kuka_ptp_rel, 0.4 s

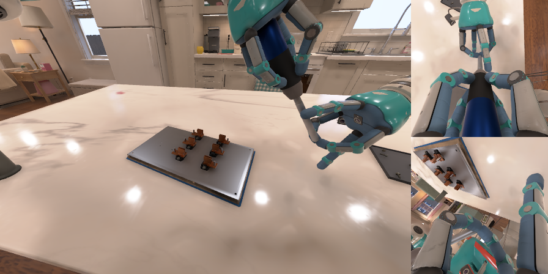R joints 23 39 -14 103 97 -90 -155, 390 -181 109, -17 80 -57, -98 -21 0, 0, tips 0 -5 111, 83 0 119, 0 5 111, -75 0 122. L joints 80 25 -60 92 -85 66 -54, 408 -98 224, -12 -60 -79, -65 -55 52, 23, tips 0 19 121, 17 0 122, 0 -17 122, -19 0 122. Torso joints 412. Base. Camera 166 7 262, 83 7 -56, 8 -100 0

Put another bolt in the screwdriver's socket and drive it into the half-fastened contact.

R: SET_thumb({thumb_x 0.0, thumb_y -2.8, thumb_z 1.4})
R: SET_index({index_x 2.2, index_y 0.0, index_z -0.8})
R: SET_middle({middle_x 0.0, middle_y 2.9, middle_z 1.1})
R: SET_ring({ring_x -3.3, ring_y 0.0, ring_z -2.1})
L: PTP_REL {A1 -0.25, A2 -0.13, A3 0.02, A4 -0.53, A5 0.22, A6 -0.21, A7 1.39}
L: GRIP(8.5)
L: SET_middle({middle_x 0.0, middle_y 0.6, middle_z -1.4})
